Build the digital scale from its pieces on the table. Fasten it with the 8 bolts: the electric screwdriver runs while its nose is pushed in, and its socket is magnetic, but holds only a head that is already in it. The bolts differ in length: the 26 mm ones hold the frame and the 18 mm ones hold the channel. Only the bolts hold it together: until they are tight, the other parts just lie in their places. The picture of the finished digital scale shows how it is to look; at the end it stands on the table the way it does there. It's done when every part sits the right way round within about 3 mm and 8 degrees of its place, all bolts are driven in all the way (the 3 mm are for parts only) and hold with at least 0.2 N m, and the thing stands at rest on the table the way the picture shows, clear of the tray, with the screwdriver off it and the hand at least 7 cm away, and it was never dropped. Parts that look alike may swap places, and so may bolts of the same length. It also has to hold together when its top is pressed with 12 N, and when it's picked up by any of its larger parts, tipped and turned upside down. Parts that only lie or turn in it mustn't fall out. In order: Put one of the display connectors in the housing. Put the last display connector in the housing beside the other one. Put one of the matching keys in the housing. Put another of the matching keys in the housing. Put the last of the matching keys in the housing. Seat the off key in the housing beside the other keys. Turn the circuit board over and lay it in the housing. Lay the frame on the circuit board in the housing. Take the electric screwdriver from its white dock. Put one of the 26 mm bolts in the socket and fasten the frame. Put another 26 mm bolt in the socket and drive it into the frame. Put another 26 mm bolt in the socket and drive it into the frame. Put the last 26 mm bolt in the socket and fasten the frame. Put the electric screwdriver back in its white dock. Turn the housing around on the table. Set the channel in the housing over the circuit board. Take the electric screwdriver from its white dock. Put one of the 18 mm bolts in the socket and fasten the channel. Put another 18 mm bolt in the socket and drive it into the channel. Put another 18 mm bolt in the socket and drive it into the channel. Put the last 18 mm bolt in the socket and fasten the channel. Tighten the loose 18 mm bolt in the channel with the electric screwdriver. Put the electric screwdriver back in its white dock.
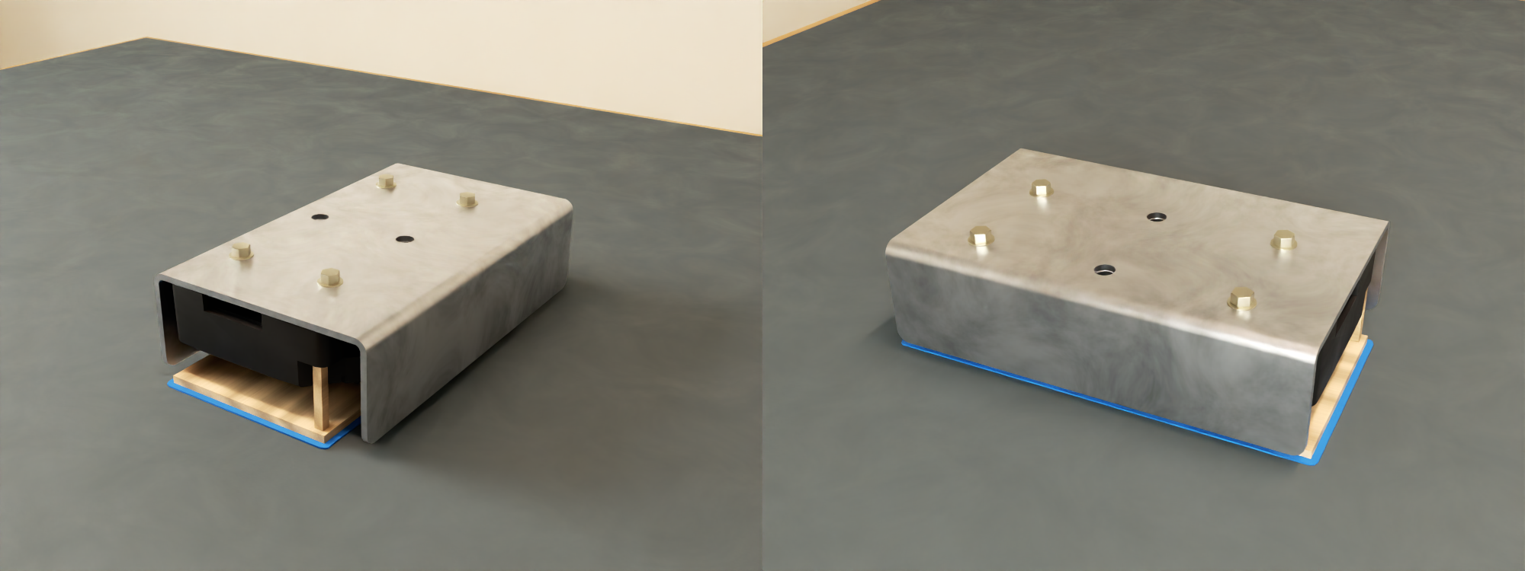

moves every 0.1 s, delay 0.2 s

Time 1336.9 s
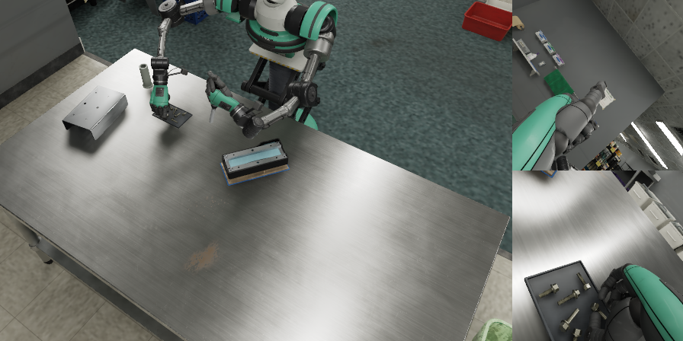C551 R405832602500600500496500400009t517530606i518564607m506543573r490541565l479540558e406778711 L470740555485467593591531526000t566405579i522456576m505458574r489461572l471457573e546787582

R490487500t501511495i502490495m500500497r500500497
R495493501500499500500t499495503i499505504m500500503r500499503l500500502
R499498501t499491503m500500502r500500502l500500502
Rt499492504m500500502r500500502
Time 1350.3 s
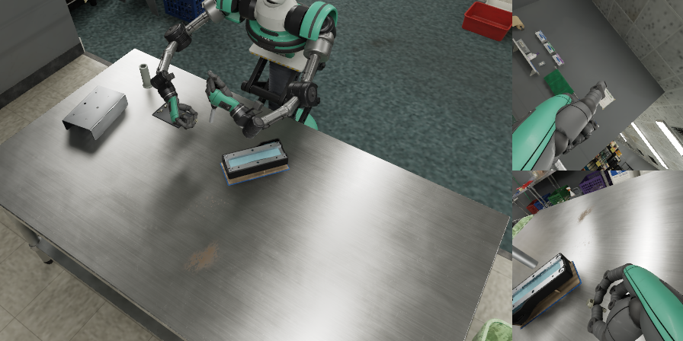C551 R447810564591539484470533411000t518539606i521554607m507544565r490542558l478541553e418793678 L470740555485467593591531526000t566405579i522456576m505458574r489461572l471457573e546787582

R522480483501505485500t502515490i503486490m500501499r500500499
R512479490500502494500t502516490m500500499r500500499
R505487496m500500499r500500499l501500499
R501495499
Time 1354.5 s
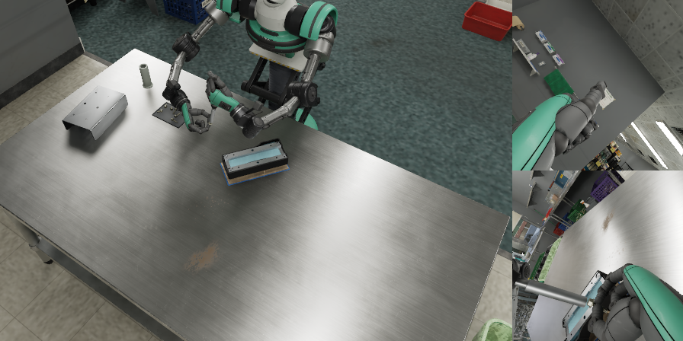C551 R461798551597511479476535409000t518540606i520555608m507545563r490543556l478542551e425795668 L470740555485467593591531526000t566405579i522456576m505458574r489461572l471457573e546787582

hold
R501497501
R501497502
R501497503
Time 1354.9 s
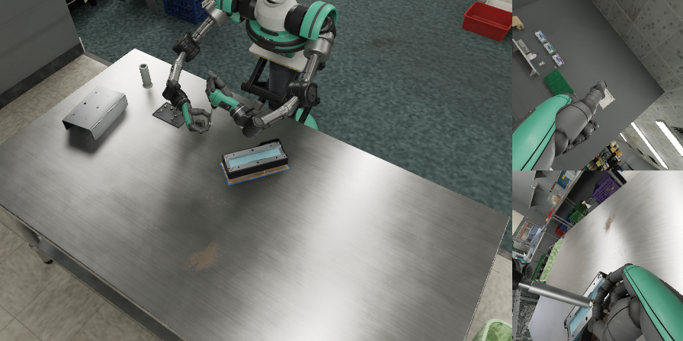C551 R461797551597511479476535410000t518540606i520555608m507545563r490543556l478542551e425795668 L470740555485467593591531526000t566405579i522456576m505458574r489461572l471457573e546787582

R501498503499500501500t502514491
R501498502497500501500 Li500501497
R501497501495499501500
R502496499494498501500
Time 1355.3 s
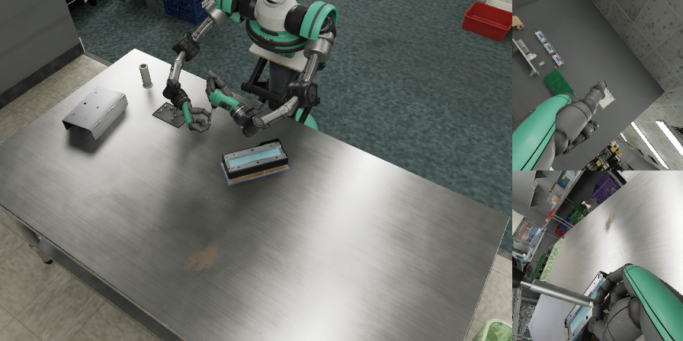C551 R461797552597512478476534409000t518540606i520555608m507545563r490543556l478542551e425796669 L470740555485467593591531526000t566405579i522456576m505458574r489461572l471457573e546787582

R502495498494498501500 Li500501496
R501494498493498501500t503514491
R501493498493498501500
R502494499493499501500i503485488
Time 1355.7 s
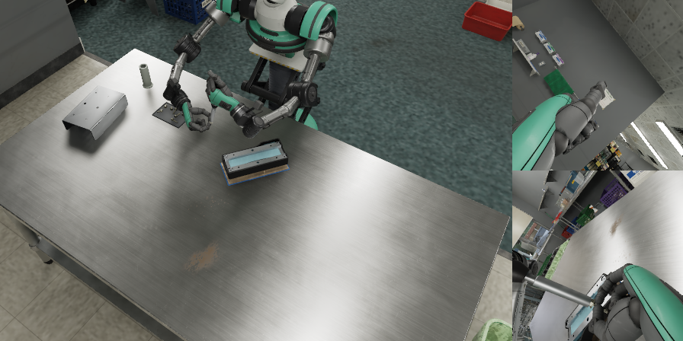C551 R461796551597511480477526406000t517540606i519555608m507545563r490543556l478542551e427797668 L470739555484467593591531526000t566405579i522456575m505458574r489461572l471457573e546787582

R502495499493499501500
R501498499492498502500
R501497499491497502500
R501497498491497502500 Lr500499496
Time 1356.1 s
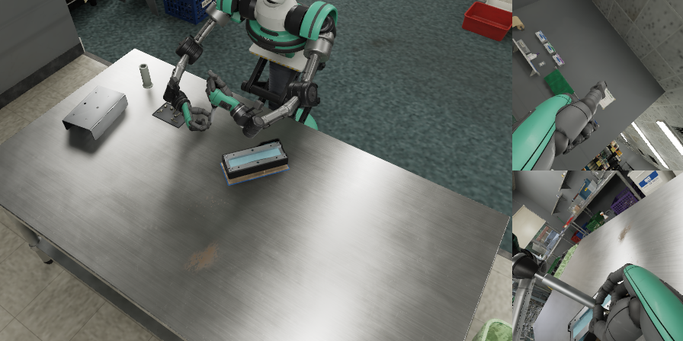C551 R462794551598510481479515403000t517540606i519555608m507545563r490543556l478542551e429799667 L470739555484467593591531526000t566405579i522457575m505458574r489461572l471457573e546787582

R501498498492498502500
R500498499
R500498499500500500500t503515490
R500499500503501500500i504485490
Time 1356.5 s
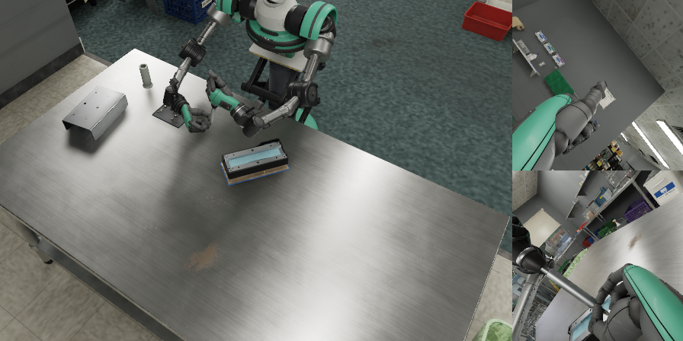C551 R462794550598510483482503402000t518539606i519555607m507545563r490543556l478542551e432800665 L470739555484468593591531526000t566405579i522457575m505458574r489461572l471457573e546787582

R501499500504501500500
hold
hold
Rt503516489
